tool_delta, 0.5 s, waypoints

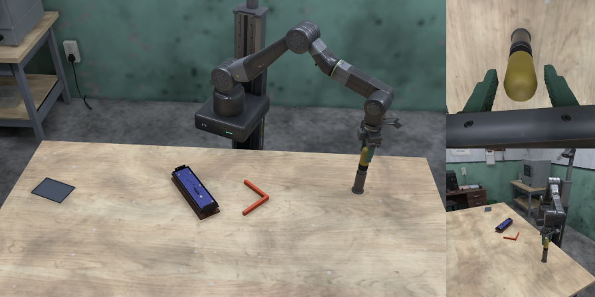R 519 1152 1355, 0 100 0, 3 0 -100, 55. Base. Camera 1344, -1 64 77, 100 2 0

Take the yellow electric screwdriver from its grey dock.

R499500534500500500500 B500500500
